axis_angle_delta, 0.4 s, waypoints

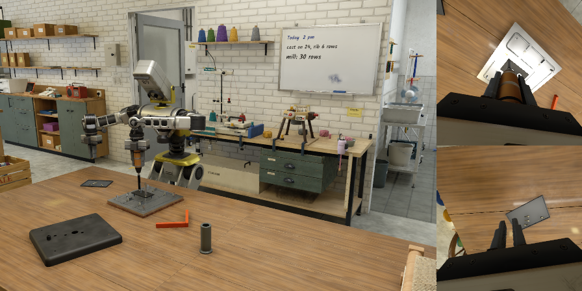R 371 -240 142, 1 0 -100, -17 98 0, 14. L 423 170 177, 0 1 -100, -36 93 1, 35. Base. Camera 1593 1381 666, -82 -52 -24, -54 84 0

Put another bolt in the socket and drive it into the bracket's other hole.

right position: 0.0 0.0 0.0
left position: 0.3 0.2 0.0; rotation: -0.97 0.26 -0.02 0.7; gripper: 0.0
base: 0.0 0.0 0.0
